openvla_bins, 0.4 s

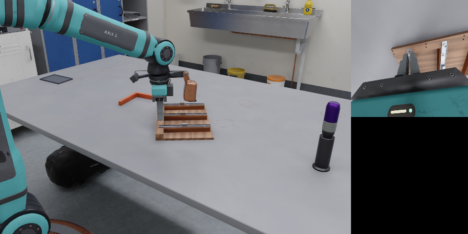R -52 -3 1138, 1 91 40, -3 -40 91, 6. Base. Camera 526, -1 -91 -41

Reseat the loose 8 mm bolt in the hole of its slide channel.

128 133 131 127 129 127 0 128 128 128
